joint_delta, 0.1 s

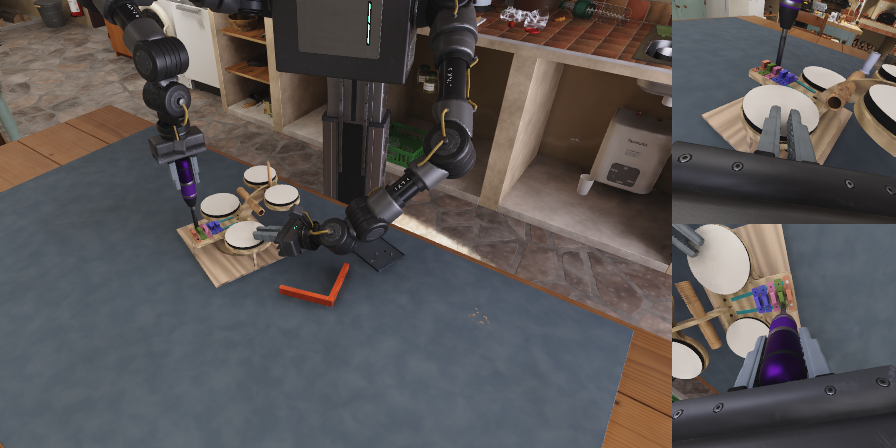R joints 107 33 -126 108 -60 5 -69, 500 -271 215, 0 0 -100, 77 -64 0, 35. L joints 56 13 -106 64 3 35 -126, 497 -97 90, -8 -97 -23, -100 8 0, 10. Torso joints 810. Camera 1305 314 823, -76 -20 -62, -26 96 0

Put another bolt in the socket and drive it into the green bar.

R497500499498502499498490 L501499499498498499501501
